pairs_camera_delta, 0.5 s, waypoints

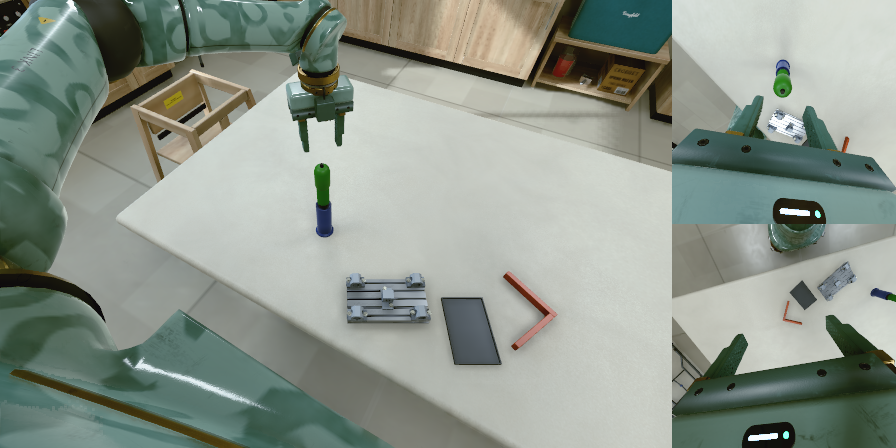R 326 -13 185, 0 61 80, -87 -40 30, 110. L -28 -164 660, 1 61 79, 96 -21 16, 56. Base. Camera 718, 0 -61 -79

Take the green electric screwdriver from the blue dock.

R: position x=+0 y=+0 z=+0 | L: position x=-4 y=+70 z=+93 | base forward=+0 left=+0 turn_left=+0.0
